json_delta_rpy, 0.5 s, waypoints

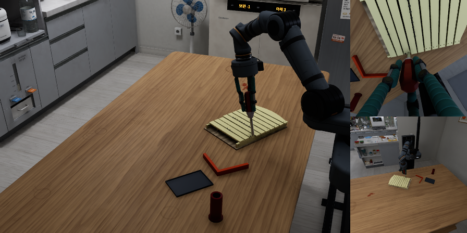R 495 -223 152, -21 13 -97, -6 -99 -11, 32. Base. Camera 192 1249 945, 34 -80 -49, -92 -39 -2

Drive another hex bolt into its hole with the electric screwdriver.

{"arm": {"position": {"x": 11.7, "y": -7.3, "z": -1.1}, "rotation": {"roll": 3.1, "pitch": 4.4, "yaw": 0.1}, "grip": 0.15}, "base": {"forward": 0.0, "left": 0.6, "turn_left": 0.0}}
